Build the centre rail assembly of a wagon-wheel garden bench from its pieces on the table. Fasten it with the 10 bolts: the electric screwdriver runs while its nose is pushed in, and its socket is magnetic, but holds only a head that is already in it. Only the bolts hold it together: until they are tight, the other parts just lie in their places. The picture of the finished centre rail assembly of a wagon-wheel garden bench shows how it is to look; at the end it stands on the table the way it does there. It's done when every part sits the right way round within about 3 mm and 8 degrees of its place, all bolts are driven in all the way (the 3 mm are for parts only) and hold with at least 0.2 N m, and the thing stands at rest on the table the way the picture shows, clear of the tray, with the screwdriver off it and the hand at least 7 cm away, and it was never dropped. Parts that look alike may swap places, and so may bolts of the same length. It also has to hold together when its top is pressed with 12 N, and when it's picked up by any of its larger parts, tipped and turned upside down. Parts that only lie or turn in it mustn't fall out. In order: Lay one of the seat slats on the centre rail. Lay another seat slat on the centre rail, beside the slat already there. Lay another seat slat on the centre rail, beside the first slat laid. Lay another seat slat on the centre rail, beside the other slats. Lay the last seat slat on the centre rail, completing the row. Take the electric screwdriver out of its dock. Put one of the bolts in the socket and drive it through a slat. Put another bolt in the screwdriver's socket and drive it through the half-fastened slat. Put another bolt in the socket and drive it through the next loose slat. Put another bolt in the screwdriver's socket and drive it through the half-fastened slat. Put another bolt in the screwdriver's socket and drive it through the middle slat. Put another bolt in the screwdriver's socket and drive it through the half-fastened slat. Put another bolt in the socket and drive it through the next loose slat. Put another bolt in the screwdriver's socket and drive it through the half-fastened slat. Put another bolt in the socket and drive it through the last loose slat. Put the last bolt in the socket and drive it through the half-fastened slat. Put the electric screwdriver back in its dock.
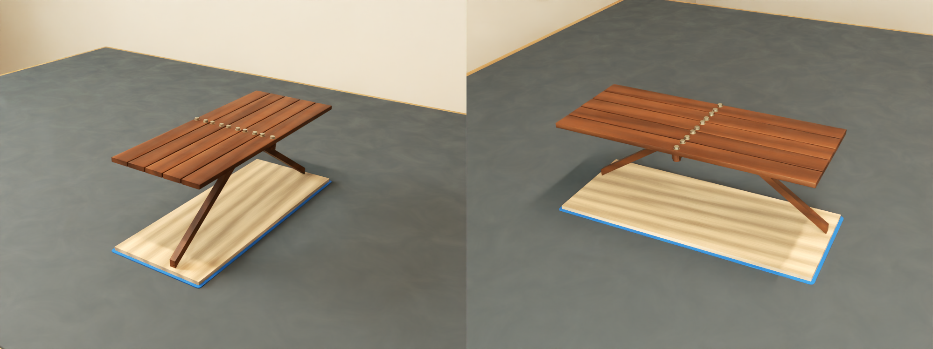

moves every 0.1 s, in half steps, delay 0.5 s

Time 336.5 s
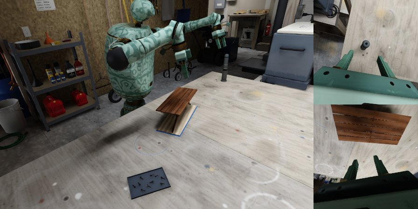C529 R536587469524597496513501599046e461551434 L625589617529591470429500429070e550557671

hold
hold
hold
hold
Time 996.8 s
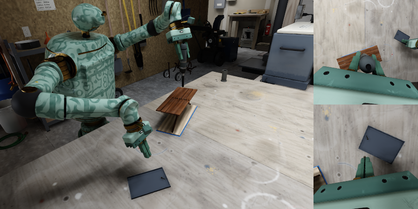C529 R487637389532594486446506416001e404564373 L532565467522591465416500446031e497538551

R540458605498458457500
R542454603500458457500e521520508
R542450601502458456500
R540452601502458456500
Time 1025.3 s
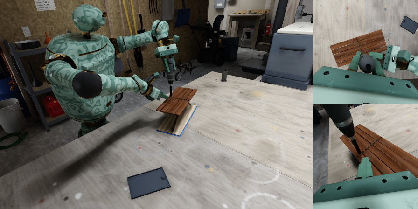C529 R510620477569559542553499415000e442560394 L517585483522591466416500446031e502552572

L498500502
L497498504
hold
hold
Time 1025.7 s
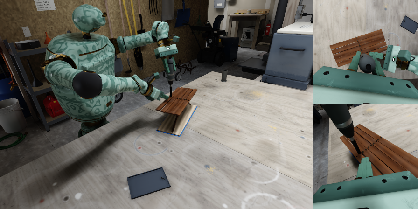C529 R510620477569559542553499415000e442560394 L517585483522591465416500446031e502552572

hold
Le495474507
hold
hold
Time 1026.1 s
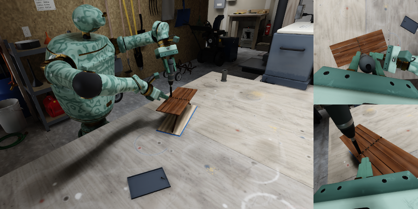C529 R510620477569559542553499415000e442560394 L517586483522591465416500446031e502552572

hold
hold
hold
hold
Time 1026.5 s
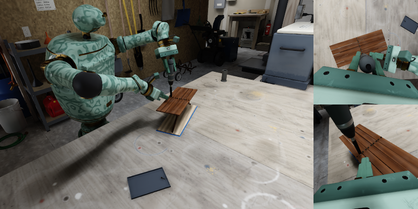C529 R510620477569559542553499415000e442561394 L518586483522591465416500446031e501550573

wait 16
L498498500
L498500500
L500500498
L500500500
L500500502
L499500506
L497500506
L495500503
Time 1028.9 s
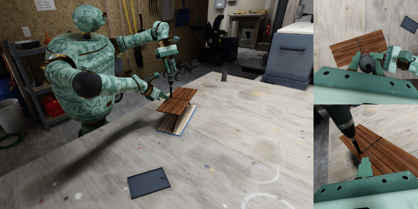C529 R510620477569559542553499415000e442561394 L517586483522591465416500446031e501549573

L494500499
L494500497
L499500496
L502500498
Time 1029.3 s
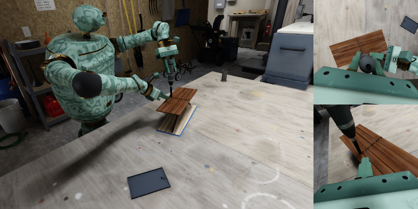C529 R510620477569559542553499415000e442560394 L518586483522591465416500446031e501550573

L502498500
L502498502
L498498502
hold
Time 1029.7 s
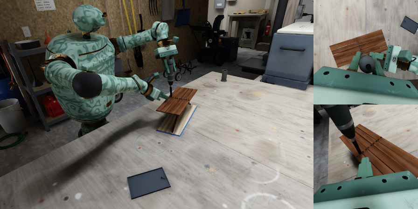C529 R510620477569559542553499415000e442561394 L517586483523591465416501446031e501549573

hold
L498498502
hold
hold
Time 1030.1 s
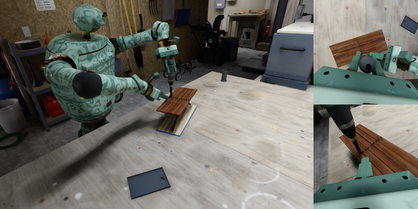C529 R510620477569559542553499415000e442561394 L518586483522591465416500446031e501549573

Le498490502
hold
hold
hold
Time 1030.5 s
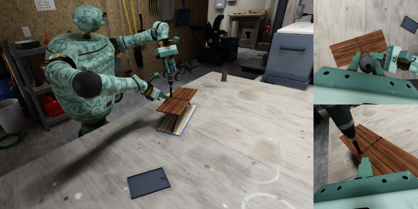C529 R510620477569559542553499415000e442561394 L517586483523591465416500446031e501549573

hold
hold
hold
hold
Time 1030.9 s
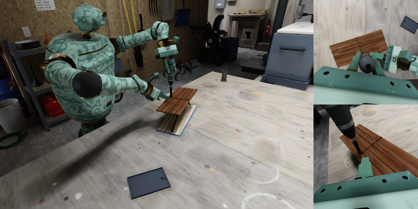C529 R510620477569559542553499415000e442560394 L517586483523591465416500446031e501548573

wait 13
L498500502
L498504502
L498506502
hold
R500500500 L500506500
L500506500
L498508500
hold
hold
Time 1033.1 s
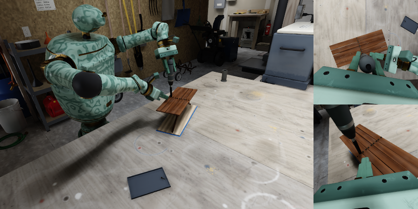C529 R510620477569559542553499415000e442560394 L517586483523591465416500446031e501549573

hold
L500508502
hold
hold
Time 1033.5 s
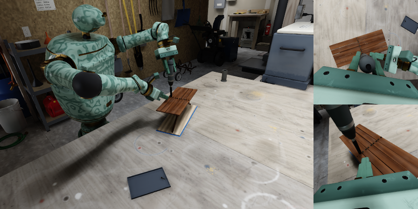C529 R510620477569559542553499415000e442561394 L517587483523591465416500446031e501549573

hold
hold
L498508500
hold
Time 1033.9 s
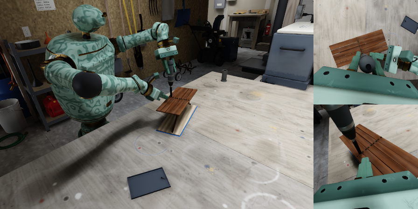C529 R510620477569559542553499415000e442561394 L517587483523591465416500446031e501549573

hold
hold
L500508500
hold
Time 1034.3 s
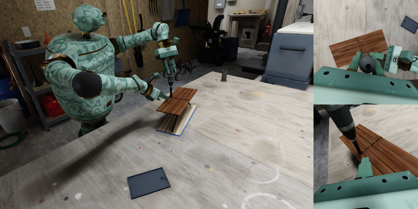C529 R510620477569559542553499415000e442561394 L517587483523591465416500446031e501549574

hold
hold
L498508500
hold
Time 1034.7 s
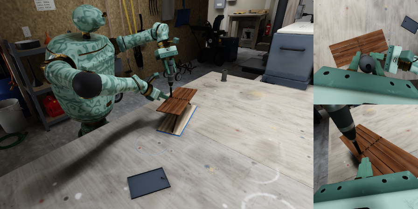C529 R510620477569558542553499415000e442561394 L517587483523591465416500446031e501549573

hold
hold
L500508500
hold
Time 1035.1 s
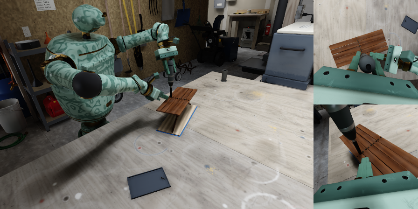C529 R510620477569558542553499415000e442561394 L517588483523591465416500446031e501549573

hold
L498508502
hold
hold
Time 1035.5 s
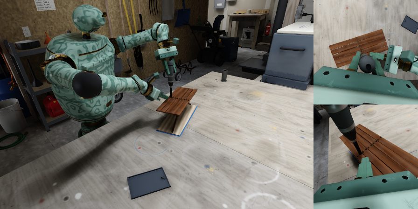C529 R510620477569559542553499415000e442561394 L517588483523591465416500446031e501549573

L500508500
hold
hold
L498508500
